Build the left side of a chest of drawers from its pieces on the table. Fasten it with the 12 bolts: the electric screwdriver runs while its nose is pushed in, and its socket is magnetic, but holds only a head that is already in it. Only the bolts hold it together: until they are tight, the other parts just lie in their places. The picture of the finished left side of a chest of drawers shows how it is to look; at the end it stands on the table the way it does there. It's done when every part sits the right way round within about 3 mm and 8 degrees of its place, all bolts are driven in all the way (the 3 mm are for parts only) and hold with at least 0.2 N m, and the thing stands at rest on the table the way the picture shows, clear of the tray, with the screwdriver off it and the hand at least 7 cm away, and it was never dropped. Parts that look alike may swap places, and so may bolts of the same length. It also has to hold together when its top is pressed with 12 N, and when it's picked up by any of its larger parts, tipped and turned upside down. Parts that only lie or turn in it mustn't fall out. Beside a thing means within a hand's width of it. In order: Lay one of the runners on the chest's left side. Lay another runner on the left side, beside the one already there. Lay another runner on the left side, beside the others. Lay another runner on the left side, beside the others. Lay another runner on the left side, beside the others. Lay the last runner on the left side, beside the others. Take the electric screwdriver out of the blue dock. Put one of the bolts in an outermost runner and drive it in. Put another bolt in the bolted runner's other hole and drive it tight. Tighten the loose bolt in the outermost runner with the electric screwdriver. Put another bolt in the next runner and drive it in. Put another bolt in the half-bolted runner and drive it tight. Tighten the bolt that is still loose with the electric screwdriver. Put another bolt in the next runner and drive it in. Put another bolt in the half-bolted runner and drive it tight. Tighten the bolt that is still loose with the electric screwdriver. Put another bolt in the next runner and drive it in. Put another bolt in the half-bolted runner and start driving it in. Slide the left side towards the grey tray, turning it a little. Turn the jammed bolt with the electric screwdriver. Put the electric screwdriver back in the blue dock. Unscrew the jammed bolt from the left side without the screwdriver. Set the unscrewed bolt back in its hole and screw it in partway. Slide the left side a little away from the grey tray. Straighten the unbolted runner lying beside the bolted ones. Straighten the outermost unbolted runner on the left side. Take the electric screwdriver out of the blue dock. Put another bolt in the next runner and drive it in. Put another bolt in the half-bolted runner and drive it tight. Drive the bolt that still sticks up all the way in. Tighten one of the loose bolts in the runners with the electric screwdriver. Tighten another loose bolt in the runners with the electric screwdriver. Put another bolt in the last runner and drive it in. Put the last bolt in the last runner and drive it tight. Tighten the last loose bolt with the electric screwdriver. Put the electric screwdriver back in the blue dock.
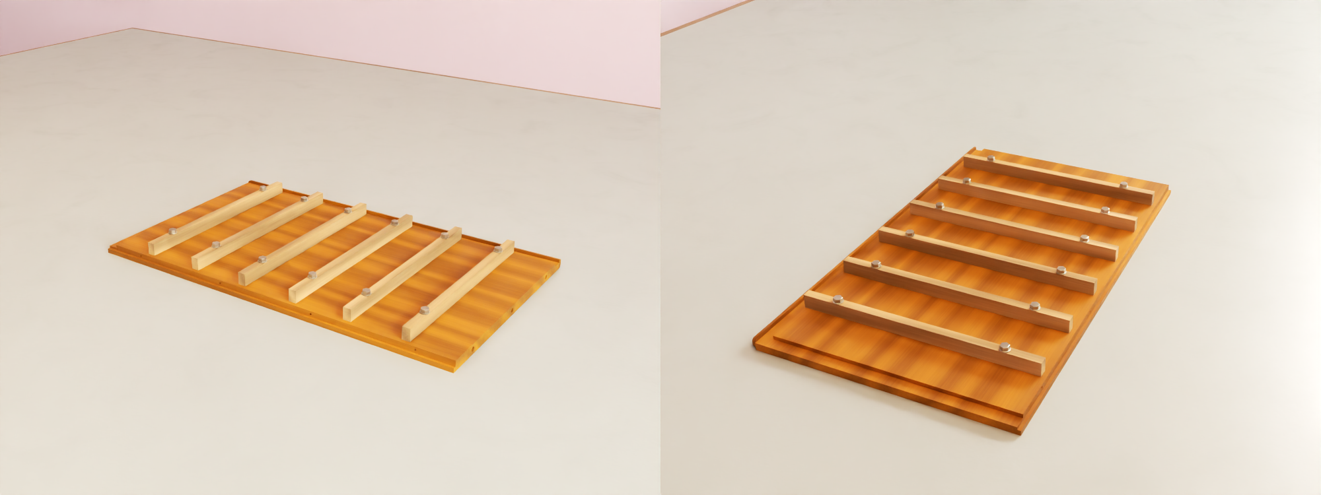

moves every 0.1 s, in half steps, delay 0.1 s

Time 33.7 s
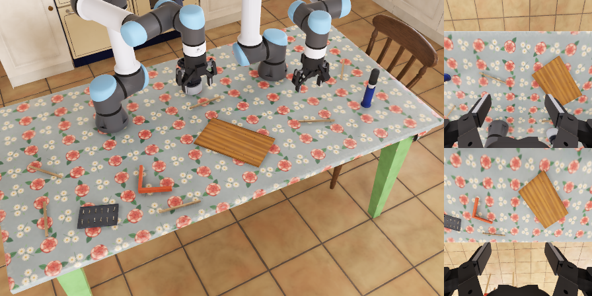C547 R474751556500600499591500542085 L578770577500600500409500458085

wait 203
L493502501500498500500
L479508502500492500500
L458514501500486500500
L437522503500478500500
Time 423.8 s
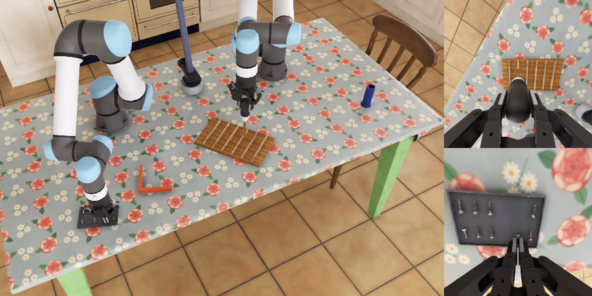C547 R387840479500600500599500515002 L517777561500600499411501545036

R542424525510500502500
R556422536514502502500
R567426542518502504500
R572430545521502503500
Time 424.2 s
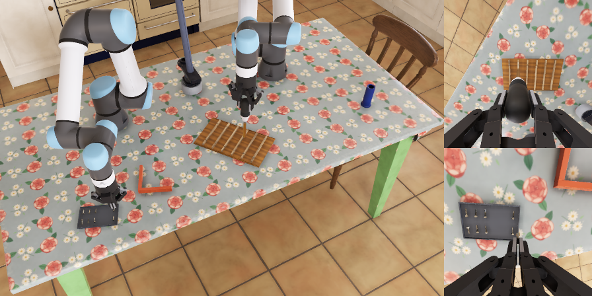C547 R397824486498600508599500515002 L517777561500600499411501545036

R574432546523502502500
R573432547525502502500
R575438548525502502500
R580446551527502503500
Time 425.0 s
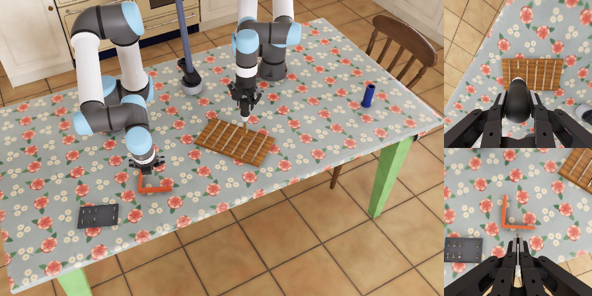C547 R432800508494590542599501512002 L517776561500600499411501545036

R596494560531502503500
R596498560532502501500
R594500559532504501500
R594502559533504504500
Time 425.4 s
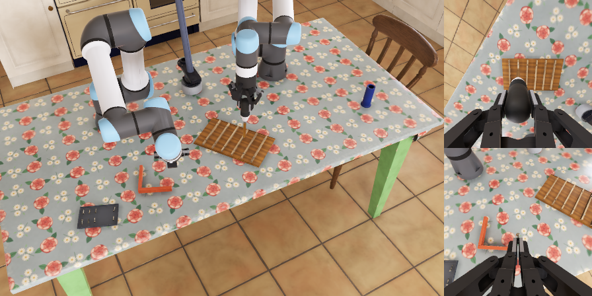C547 R452799521493579561599500511002 L517776561500600499411501545036

R594502559533504504500
R593500556532504501500
R593498556532504501500
R594500559532504501500
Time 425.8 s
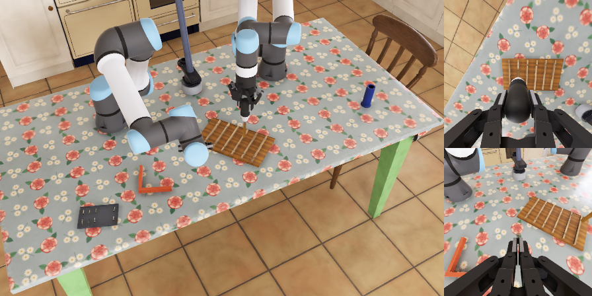C547 R473799534492563577600501509002 L517776561500600499411501545036

R592506558530502500500
R593514556530502500500
R593526556530504502500 L504498506
R590536553528504501500 L511498520500496500500
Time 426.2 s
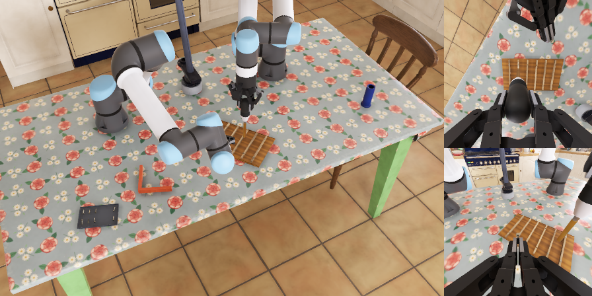C547 R493801546492545589600500509002 L518777561500600499411501545036

R587544551528504501500 L520496539500488500500
R583554550526504501500 L528496556500480500500
R581560549523504502500 L534494567500476500500
R579560548522504501500 L538494573500472500500
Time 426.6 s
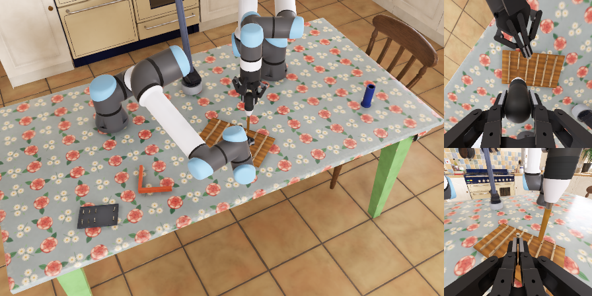C547 R511810557493528596600500507002 L522776571500600499406501535036

R574560555520504500500 L535496570500474500500
R569560561519502502500 L531500559501480498500
R555554568515502500500 L520508539503488499500
R537546575 L511516520
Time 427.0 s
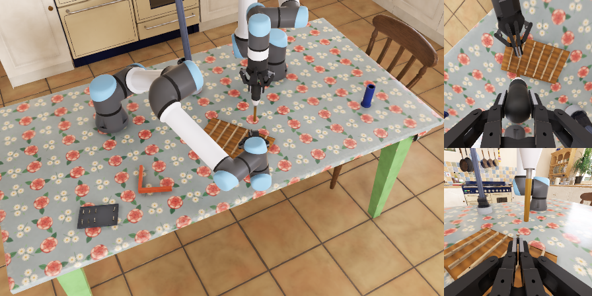C547 R527823570494515599600500506002 L530776585501600498402501519036

R519530567 L503520508
R507520549502502501500 L499520502
R499510526 L500516500
R500502511
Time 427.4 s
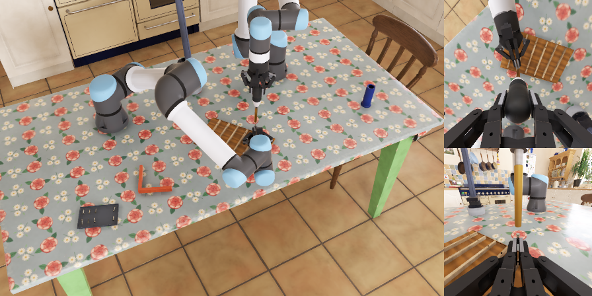C547 R530829582494511599600500506002 L530781586500600499402500518036

hold
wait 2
R500500500
hold
hold
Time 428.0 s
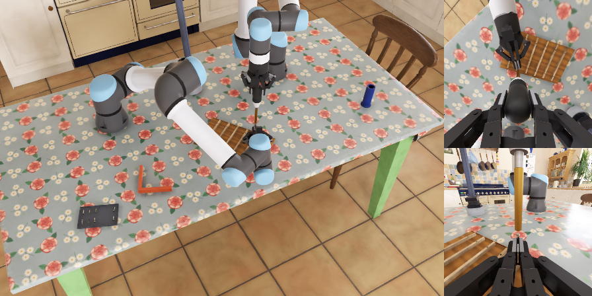C547 R530829583495512599600500505002 L530781586500600499402500518036

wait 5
L500500500
L500502500
L498504499
L498504499
L500504500
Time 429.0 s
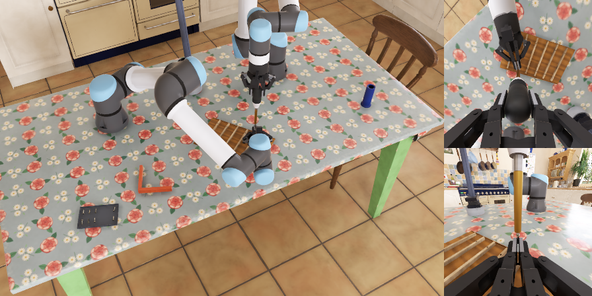C547 R530829583495512599600500505002 L530782586500600499402500518036

hold
L500502500
L500502500
hold
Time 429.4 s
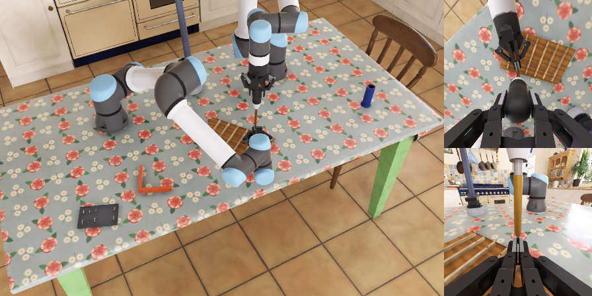C547 R530829583495512599600500505002 L530783586500600499402500518036

L500500500
hold
hold
L500500500
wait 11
L499500502500490500500
L497500501500478500500
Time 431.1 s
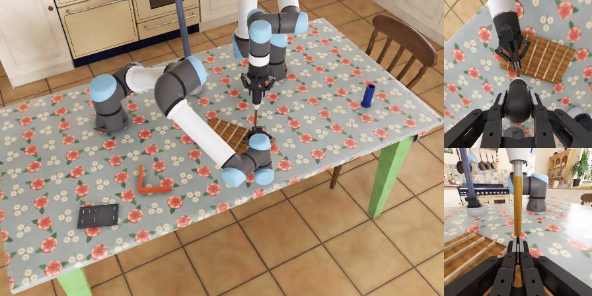C547 R530829583495512599600500505002 L530784586500600499401500517036

L498502499500470500500
L501500498500468500500
L501500498500468500500
L503500499500468500500
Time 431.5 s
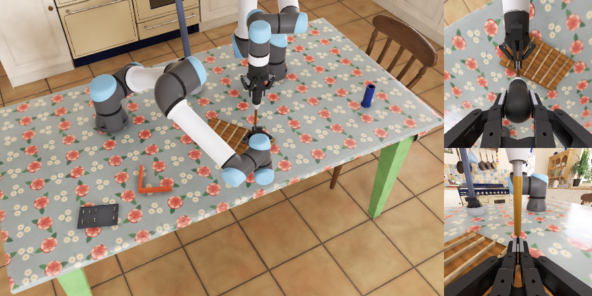C547 R530829583495512599600500505002 L530784586501600499400501494036

L502500501500468500500
L502500501500468500500
L499500502500470500500
L499500502500470500500
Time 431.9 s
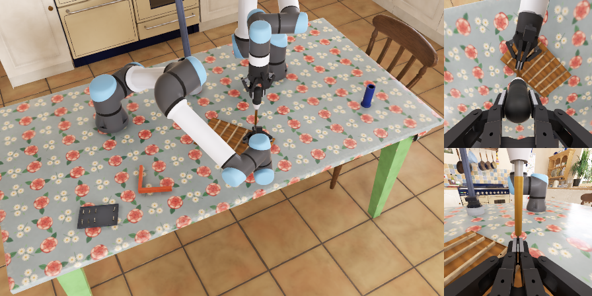C547 R530829583495512599600500505002 L530784586501600500405501470036

L499500502500494500500
L500500500500532500500
L499500497500558500500
L499500497500564500500
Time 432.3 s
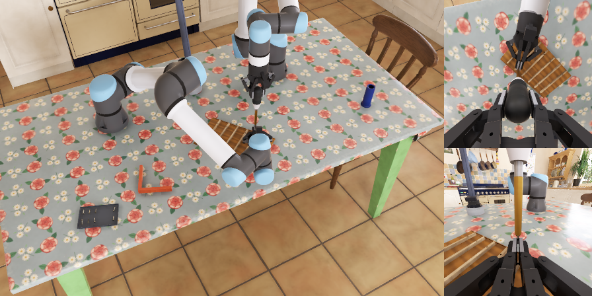C547 R530829583495512599600500505002 L530784586501600499402501478036

L500500500500564500500
L500498500498564499500
L500498500498562499500
L500500500500562500500
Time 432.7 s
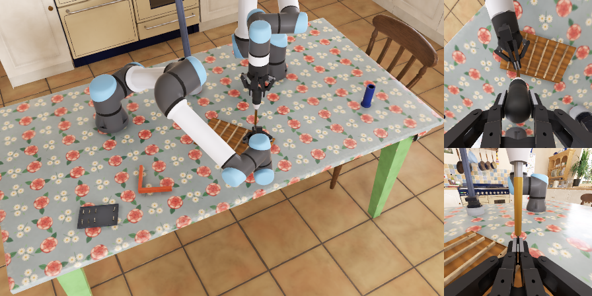C547 R530829583495512599600500505002 L530784586501600499404501527036

L501500498500564500500
L501500498500564500500
L500498500497540501500
L500498500497502501500
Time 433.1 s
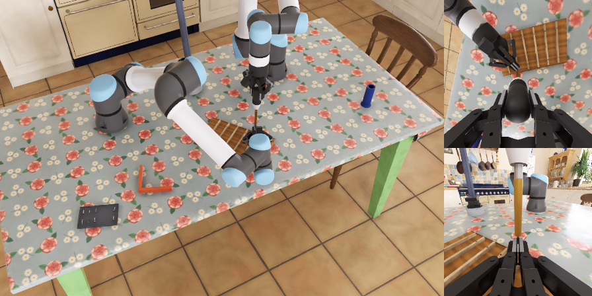C547 R530829583495512599600500505002 L530784586500600499426500567036

L500500500498478499500
L500502500500472500500
L500502500500472500500
L500500500500472500500
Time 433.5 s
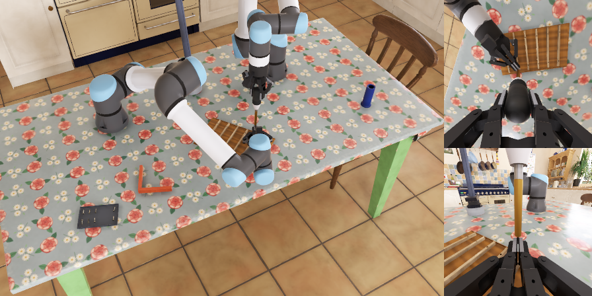C547 R530829583495512599600500505002 L530784586500600499417501556036

L500500500498480499500
hold
hold
hold
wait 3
